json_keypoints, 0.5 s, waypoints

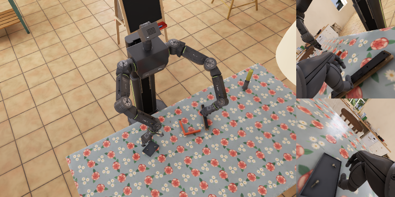R 503 -291 800, 1 -5 -100, 12 -99 5, 12, tips 14 23 90, 14 57 92, 5 36 62, -8 34 56, -18 33 50. L 522 227 822, -2 -5 -100, 45 89 -5, 12, tips 14 -22 91, 14 -57 92, 5 -36 63, -8 -34 55, -18 -33 50. Base. Camera 1315 -608 2513, -55 25 -80, 49 87 -6
{"right": {"points": [501.8, -285.6, 920.0, 501.1, -275.7, 799.4, 504.8, -307.0, 800.9], "thumb": [14.4, 22.5, 90.0], "index": [14.3, 57.0, 91.6], "middle": [5.3, 36.4, 62.3], "ring": [-8.0, 33.8, 55.6], "little": [-17.8, 32.7, 50.0]}, "left": {"points": [524.8, 232.9, 942.2, 529.4, 241.5, 821.5, 515.1, 213.2, 823.1], "thumb": [14.4, -22.1, 90.7], "index": [14.4, -56.8, 91.8], "middle": [5.4, -36.2, 62.6], "ring": [-8.0, -33.6, 55.3], "little": [-17.6, -32.6, 49.9]}, "base": [0.0, 0.0, 0.000]}

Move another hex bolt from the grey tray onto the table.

{"right": {"points": [508.8, -299.4, 919.8, 509.0, -289.2, 799.2, 508.3, -320.9, 800.7], "thumb": [14.4, 22.3, 90.1], "index": [13.9, 57.2, 91.5], "middle": [5.3, 36.5, 62.4], "ring": [-8.1, 33.6, 55.1], "little": [-17.7, 32.7, 50.1]}, "left": {"points": [525.0, 233.0, 942.2, 529.5, 241.6, 821.6, 515.3, 213.5, 823.2], "thumb": [14.5, -22.0, 90.8], "index": [14.2, -56.7, 92.0], "middle": [5.4, -36.2, 62.8], "ring": [-8.0, -33.7, 55.5], "little": [-17.5, -32.6, 49.5]}, "base": [0.0, 0.2, 0.000]}
